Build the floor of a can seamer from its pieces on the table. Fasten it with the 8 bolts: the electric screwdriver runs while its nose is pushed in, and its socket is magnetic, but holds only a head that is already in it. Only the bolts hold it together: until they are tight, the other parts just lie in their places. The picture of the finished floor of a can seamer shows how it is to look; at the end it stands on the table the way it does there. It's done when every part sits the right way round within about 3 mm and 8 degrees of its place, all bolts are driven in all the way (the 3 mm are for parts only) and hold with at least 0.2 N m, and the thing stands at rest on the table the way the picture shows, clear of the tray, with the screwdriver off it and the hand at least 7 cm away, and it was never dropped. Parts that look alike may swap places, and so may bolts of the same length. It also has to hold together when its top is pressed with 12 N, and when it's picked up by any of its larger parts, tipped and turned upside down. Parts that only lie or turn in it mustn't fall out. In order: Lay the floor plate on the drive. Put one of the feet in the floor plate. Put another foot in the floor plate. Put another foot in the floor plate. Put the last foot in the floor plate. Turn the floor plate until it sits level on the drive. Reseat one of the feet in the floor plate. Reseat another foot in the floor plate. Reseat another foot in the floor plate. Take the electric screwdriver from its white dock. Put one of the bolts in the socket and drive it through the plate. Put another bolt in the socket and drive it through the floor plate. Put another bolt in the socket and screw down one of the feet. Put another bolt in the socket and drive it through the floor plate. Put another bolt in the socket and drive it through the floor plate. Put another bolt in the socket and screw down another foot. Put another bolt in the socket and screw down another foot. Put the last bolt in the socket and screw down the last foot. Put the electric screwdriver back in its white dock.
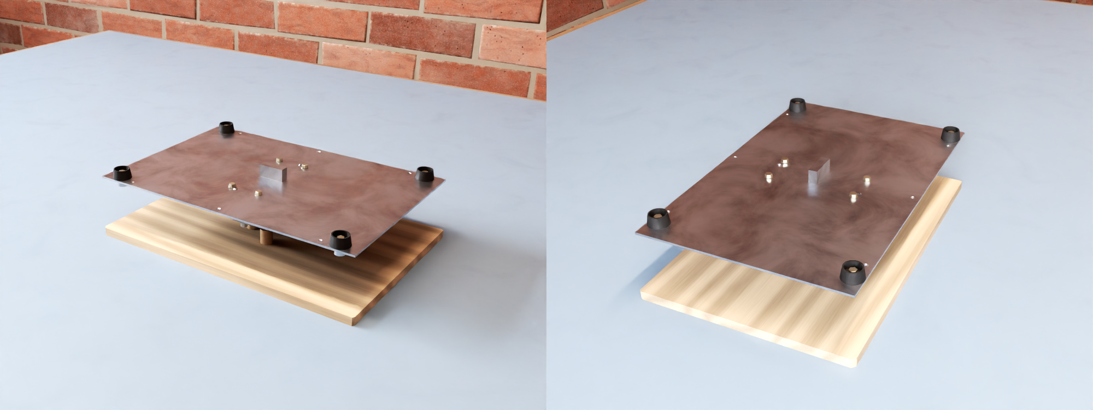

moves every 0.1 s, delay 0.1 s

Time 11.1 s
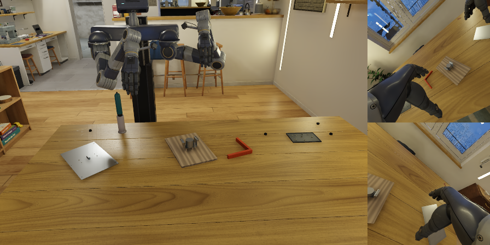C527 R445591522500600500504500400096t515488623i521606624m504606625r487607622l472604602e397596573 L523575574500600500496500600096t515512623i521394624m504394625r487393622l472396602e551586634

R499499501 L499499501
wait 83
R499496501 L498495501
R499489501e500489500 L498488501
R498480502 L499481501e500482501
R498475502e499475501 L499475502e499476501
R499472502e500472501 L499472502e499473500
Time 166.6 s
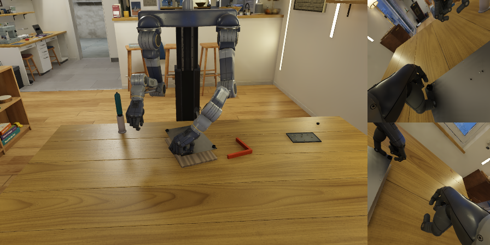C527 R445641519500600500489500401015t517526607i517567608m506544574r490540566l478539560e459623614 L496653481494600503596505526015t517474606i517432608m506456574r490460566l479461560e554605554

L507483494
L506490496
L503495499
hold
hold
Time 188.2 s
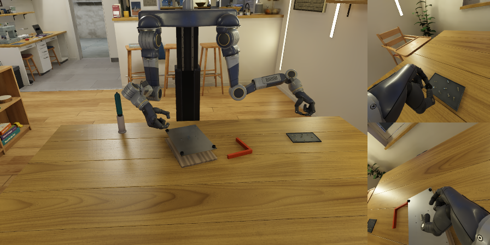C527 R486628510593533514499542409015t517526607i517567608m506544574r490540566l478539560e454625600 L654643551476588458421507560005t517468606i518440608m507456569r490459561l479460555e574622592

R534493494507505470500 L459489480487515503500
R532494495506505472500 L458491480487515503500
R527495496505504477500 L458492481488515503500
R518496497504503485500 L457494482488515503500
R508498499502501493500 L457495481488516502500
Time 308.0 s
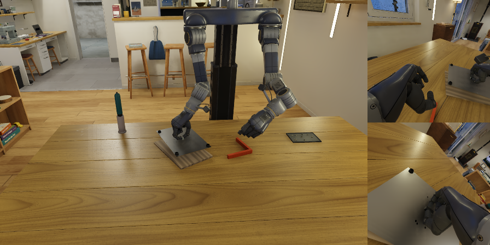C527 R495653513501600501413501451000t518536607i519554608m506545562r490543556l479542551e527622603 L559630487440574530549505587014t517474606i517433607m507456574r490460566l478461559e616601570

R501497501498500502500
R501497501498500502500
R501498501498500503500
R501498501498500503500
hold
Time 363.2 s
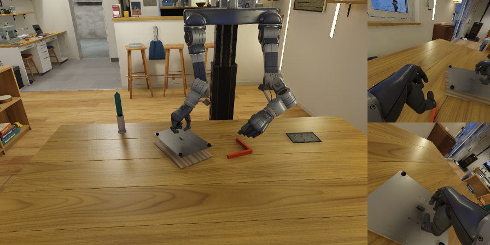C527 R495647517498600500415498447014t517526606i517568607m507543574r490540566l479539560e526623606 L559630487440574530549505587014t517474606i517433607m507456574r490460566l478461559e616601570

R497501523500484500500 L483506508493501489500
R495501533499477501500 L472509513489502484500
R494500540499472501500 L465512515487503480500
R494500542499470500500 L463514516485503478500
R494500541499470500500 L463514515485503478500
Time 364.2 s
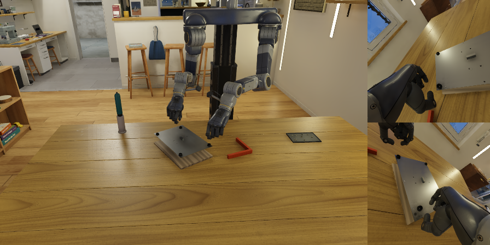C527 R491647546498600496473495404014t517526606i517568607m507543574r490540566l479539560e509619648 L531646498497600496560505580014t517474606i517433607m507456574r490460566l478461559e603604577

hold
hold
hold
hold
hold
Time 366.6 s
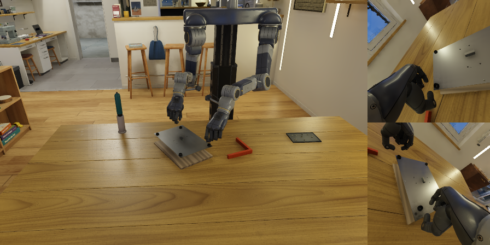C527 R491647546498600496473496404014t517526606i517568607m507543574r490540566l479539560e509619648 L530650498497600495560506580014t517474606i517433607m507456574r490460566l478461559e601604577

L497513501
L500506501
hold
hold
hold
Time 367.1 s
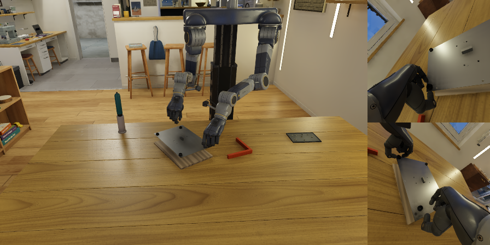C527 R491647546498600496473496404014t517526606i517568607m507543574r490540566l479539560e509619648 L528655498497600495560506580014t517474606i517433607m507456574r490460566l478461559e600603577

hold
L501500501
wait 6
Lt501495500i501505500
hold
hold
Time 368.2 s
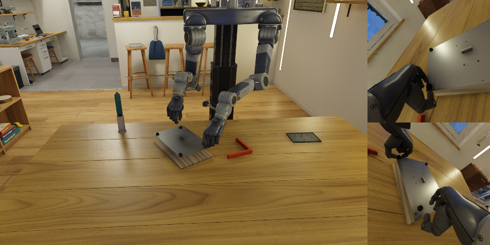C527 R491647546498600496473496404014t517526606i517568607m507543574r490540566l479539560e509619648 L528656498497600495560506580009t518470607i518436608m507456574r490460566l478461559e600604577

Lt500498500i500505500
hold
Lt499498500i500505500
Lt500497500i501505500
Lt500498500i500502500
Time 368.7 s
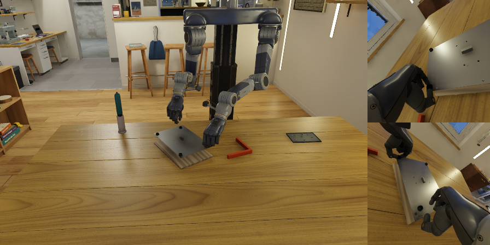C527 R491647546498600496473496404014t517526606i517568607m507543574r490540566l478539560e509619648 L528655498497600495560506580004t517468607i518441608m507456574r490460566l478461559e600603577

Lt500499499i500502499m500500499
Lt500499498m500500497r500500497l501500498
Lt501498498i501503498
Lm500500497r500500497l500500497
Lt500498499m500500497r500499497
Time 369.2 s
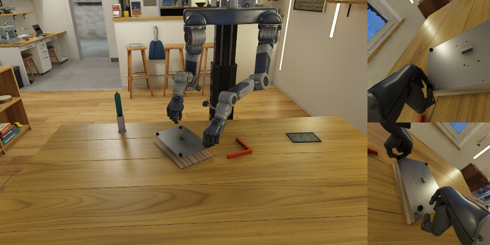C527 R491647546498600496473496404014t517526606i517568607m507543574r490540566l478539560e509619648 L528655498497600495560506580003t518467606i519442608m507456572r490460563l479461557e600603577

Lt500498499m500500497l500499498
L500498501
L500494501
L501490501i500502500
L501487501i500502500
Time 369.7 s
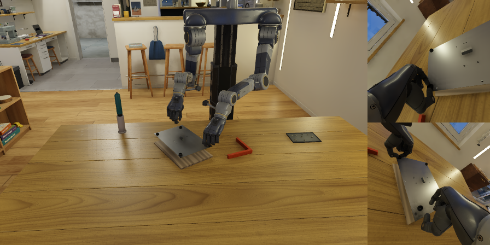C527 R491647546498600496473496404014t517526606i517568607m507543574r490540566l479539560e509619648 L528653498497600495560506580001t518466606i519444607m507456569r490458561l479460555e600603577

L501488501t500499500
Lt500498500
Li500502499
L501499501
hold
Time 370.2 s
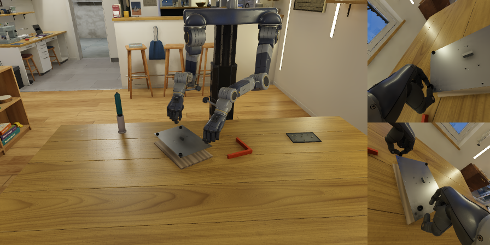C527 R491647546498600496473496404014t517526606i517568607m507543574r490540566l479539560e509619648 L528650498497600495560506580000t518465606i519444608m507456569r490458561l479460555e600603577

Li501503499
L501500501
L501504501
L501508501t500497499
L501510501
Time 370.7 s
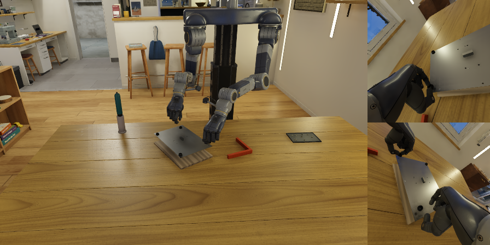C527 R491647546498600496473496404014t517526606i517568607m507543574r490540566l479539560e509619648 L528652498497600495560506580000t518466606i519445608m507456569r490458561l479460555e600603577

L500509501t500498499i500502499
L500505501t500499500i500501500
Lt500501500i500499500
Lt500503501i500497500
Lt500505500i500495500
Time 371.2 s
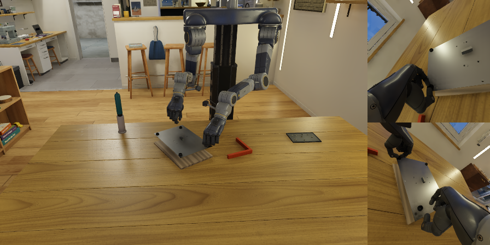C527 R491647546498600496473496404014t517526606i517568607m507543574r490540566l479539560e509619648 L528655498497600495560506580000t518466606i519445607m507456569r490458561l479460555e600603577

Lt500506500i499493500
Lt499510501i498488500m500500503r500501503l500501502
Lt499510502i498491500m500500504r500501504l500501503
Lt499509501i499495500m500500504r500501504l500501504
Lt500505499m500500503
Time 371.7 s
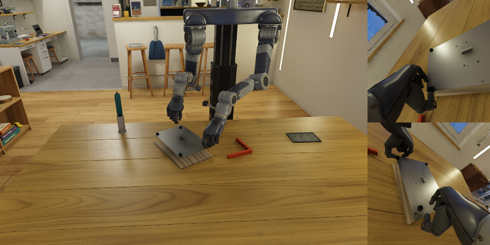C527 R491647546498600496473496404014t517526606i517568607m507543574r490540566l479539560e509619648 L528655498497600495560506580019t517478607i517432608m507456572r490460564l479461558e600603577

Lt500499499r500500502
Lt500495499
Lt500494499
Lt500496500
hold
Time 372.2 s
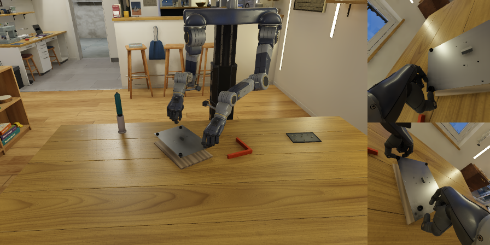C527 R491647546498600496473496404014t517526606i517568607m507543574r490540566l479539560e509619648 L528655498497600495560506580015t517474606i517432608m507456574r490460566l479461559e600603577

hold
L501498501
L504492501
L508484501
L509481501
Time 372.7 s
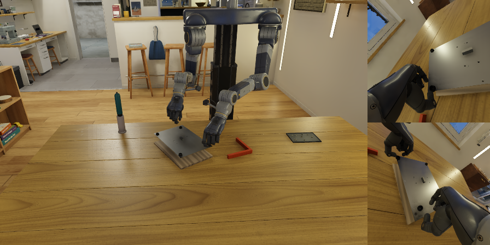C527 R491647546498600496473496404014t517526606i517568607m507543574r490540566l479539560e509619648 L529652498497600495560506580014t517474606i517432608m507456574r490460566l479461559e601604577

L508483500
L505489501
hold
L501499501
hold
hold
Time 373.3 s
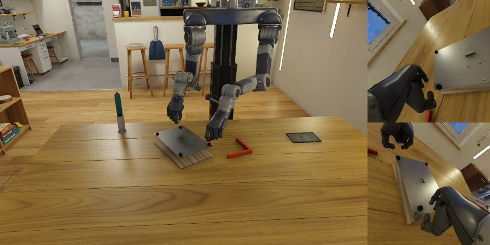C527 R491647546498600496473496404014t517526606i517568607m507543574r490540566l479539560e509619648 L531647498497600495560506580014t517474606i517432608m507456574r490460566l479461559e602604577

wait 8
L500501502
L495510505
L492518507
L494519506
L498514503
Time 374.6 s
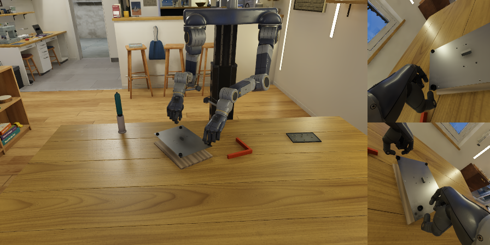C527 R491647546498600496473496404014t517526606i517568607m507543574r490540566l479539560e509619648 L528653500497600495560506580014t517474606i517432608m507456574r490460566l479461559e601605578

L500507501
hold
hold
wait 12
L501498501
L500497501
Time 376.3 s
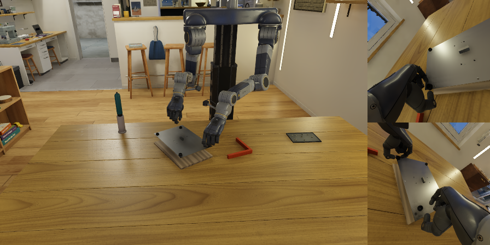C527 R491647546498600496473496404014t517526606i517568607m507543574r490540566l479539560e509619648 L528655500497600495560506580014t517474606i517432608m507456574r490460566l479461559e601605578

L500497501
hold
L500501501
Lt500497500i500505500
L501501501
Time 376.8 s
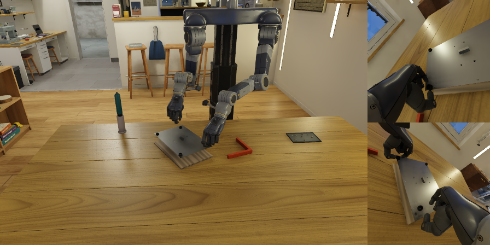C527 R491647546498600496473496404014t517526606i517568607m507543574r490540566l479539560e509619648 L528655500497600495560506580013t517473606i517433608m507456574r490460566l479461559e600605578

Li500505500
Lt501497500i501505500
Li500505500
Lt500497500i500505500
Lt500497500i501505500
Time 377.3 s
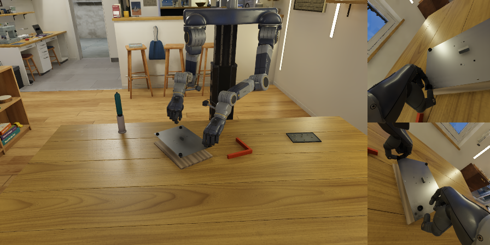C527 R491647546498600496473496404014t517526606i517568607m507543574r490540566l478539560e509619648 L528656500497600495560506580005t518469607i518441608m507456574r490460566l479461559e600605578

Li500503500
Lt500499499i500502499m499500499r500500499l500500499
Lt500499498i500502498m500500497r500500497l500500498
Lt500497498i500503498l501500497
Lm500500497r500500497
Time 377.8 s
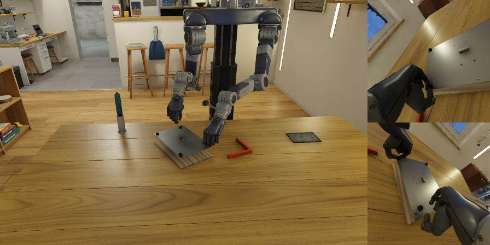C527 R491647546498600496473496404014t517526606i517568607m507543574r490540566l478539560e509619648 L528655500497600495560506580003t518468606i518443607m507456572r490460564l478461558e600605578

Lm500500497r500500497l501499498
Li500502500r500499498
L500498501t500499500r500499498l500499499
L500495501
L501491501t500498499i500503499
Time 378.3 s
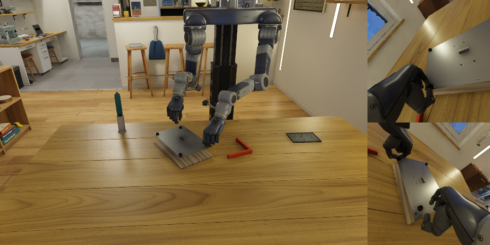C527 R491647546498600496473496404014t517526606i517568607m507543574r490540566l478539560e509619648 L528655500497600495560506580001t518466606i519444608m507456569r490459561l479460555e600605578

L501487500t500498499
L501488501
L501492501
hold
hold
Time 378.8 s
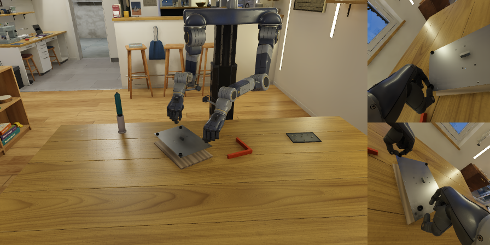C527 R491647546498600496473496404014t517526606i517568607m507543574r490540566l478539560e509619648 L528651500497600495560506580000t518465606i519445608m507456569r490459561l479460555e601605578

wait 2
L501500501
L501504501
L500508501
L500510501
L501509501500500500500i500502499
Lt500499500i500501500
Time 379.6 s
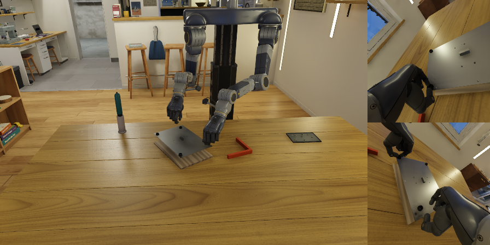C527 R491647546498600496473496404014t517526606i517568607m507543574r490540566l478539560e509619648 L528654500497600495560506580000t518465606i519445608m507456569r490459561l479460555e600605578

Lt500501500i500499500
Lt500503500i500497500
Lt500505501i499496500
Lt500506502i499494500
Lt499509500i498488500m500500503r500500502l500500502
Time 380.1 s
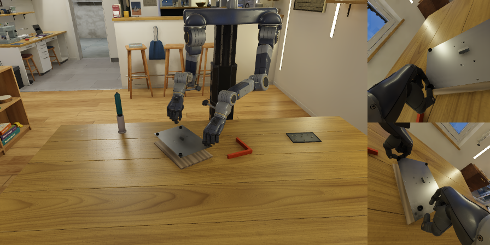C527 R491647546498600496473496404014t517526606i517568607m507543574r490540566l478539560e509619648 L528655500497600495560505580005t518469606i518442608m507456569r490459561l479460555e600605578

Lt499509500i499491500m500500504r500501504l500501503
Lt500502499m500500504r500501504l500501503
Li500499500m500500503r500501503l500501502
Lr500500502
Lt500499500l500500501
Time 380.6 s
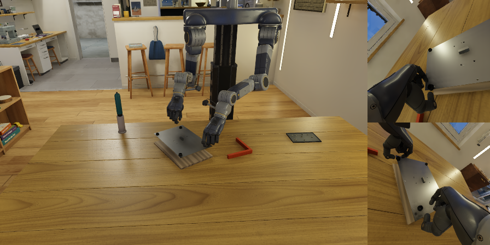C527 R491647546498600496473496404014t517526606i517568607m507543574r490540566l479539560e509619648 L528655500497600495560505580015t517474606i517432608m507456574r490460565l479461559e600605578

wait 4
L501498501
L504491501
L508483501
L510481501
L509483500
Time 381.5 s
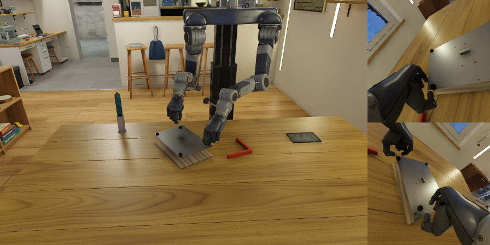C527 R491647546498600496473496404014t517526606i517568607m507543574r490540566l479539560e509619648 L530650500497600495560506580015t517474606i517432608m507456574r490460566l479461559e602606579

L505490500
L502496501
hold
L501499501
hold
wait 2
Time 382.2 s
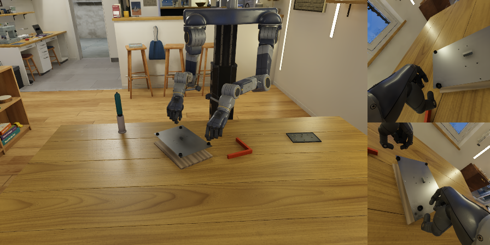C527 R491647546498600496473496404014t517526606i517568607m507543574r490540566l479539560e509619648 L531647500497600495560505580015t517474606i517432608m507456574r490460566l479461559e603606578

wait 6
L496506502
L490516504
L490520504
L495517502
L499510501
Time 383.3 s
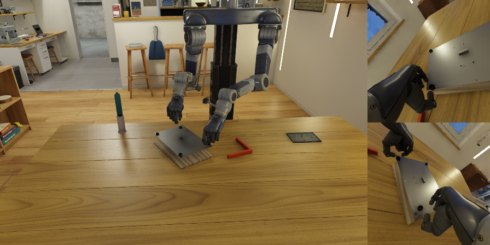C527 R491647546498600496473496404014t517526606i517568607m507543574r490540566l479539560e509619648 L528655500497600495560505580015t517474606i517432608m507456574r490460566l479461559e601605579

hold
hold
hold
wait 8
L500498501
L500497501
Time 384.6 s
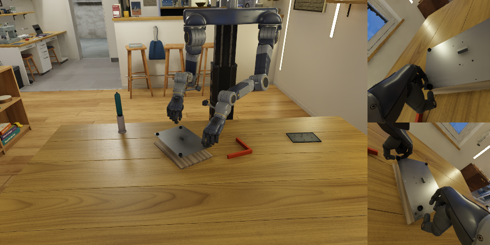C527 R491647546498600496473496404014t517526606i517568607m507543574r490540566l479539560e509619648 L528655500497600495560505580015t517474606i517432608m507456574r490460566l479461559e600605579

L500497501
hold
L500499502
L501501502
L501502501t500496500i500505500
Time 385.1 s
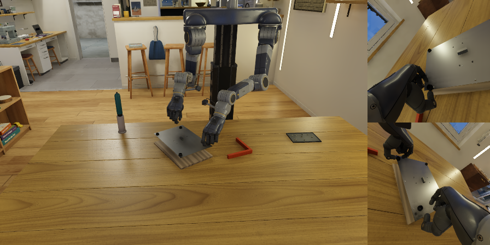C527 R491647546498600496473496404014t517526606i517568607m507543574r490540566l479539560e509619648 L527655501497600495560505580015t517474606i517432608m507456574r490460566l479461559e600605579

hold
Lt500496500i500505500
Li500505500
Lt500498500i500505500
Lt500498500i500505500
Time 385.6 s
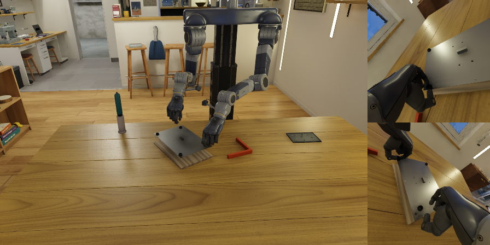C527 R491647546498600496473496404014t517526606i517568607m507543574r490540566l479539560e509619648 L527656501497600495560505580006t517469606i518439608m507456574r490460566l479461559e600605579

Lt500497500i500505500
Lt500497500i500505500
Lt501499499i501502498
Lt501498499i501503498m499500498r500500497l500500498
Lt501497498i501504498m500500497
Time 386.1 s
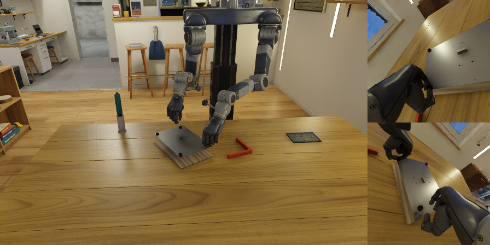C527 R491647546498600496473496404014t517526606i517568607m507543574r490540566l478539560e509619648 L527655501497600495560505580004t518468607i519442608m507456574r490460565l479461559e600605579

Lt500497499m500500497r500500497l500500497
L500497502m500500497r500500497
L501494502m500500497r500499498l500499498
L501490501t500498499i500502499
L501487500l500499499
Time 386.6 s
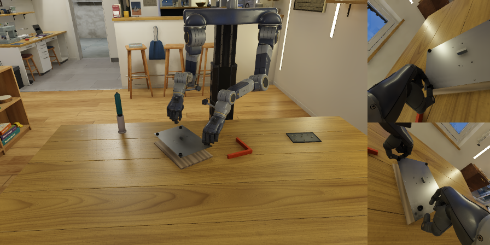C527 R491647546498600496473496404014t517526606i517568607m507543574r490540566l478539560e509619648 L527653501497600495560505580001t518466606i519445608m506456569r490459561l479460556e601605579

L501488500t500498499r500500499
Li501503499
hold
Lt500498500
hold
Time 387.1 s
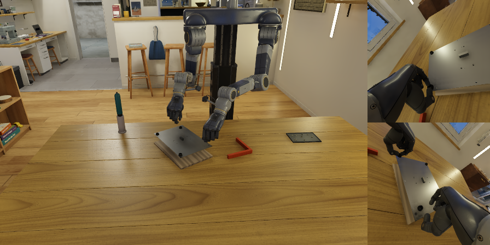C527 R491647546498600496473496404014t517526606i517568607m507543574r490540566l478539560e509619648 L528650501497600495560505580000t518465606i519445608m507456568r490459560l479460555e601605578

hold
Lt500499499i500501499
L500499501t500500499i500500499
Lt500501500i500498500
Lt500503500i500497500
